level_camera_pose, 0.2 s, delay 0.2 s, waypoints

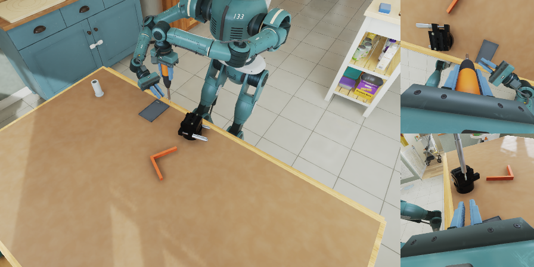R -202 901 994, 63 40 -67, -71 -4 -70, 13. L -147 723 930, 0 100 0, -85 0 52, 35. Base. Camera 1019, 0 77 64, 100 0 0
R450725499563540433429496430013 L463681482500600500415500552035 B500500500

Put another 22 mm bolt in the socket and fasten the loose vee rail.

R444734509536585463434495425013 L474681478500600500452500588026
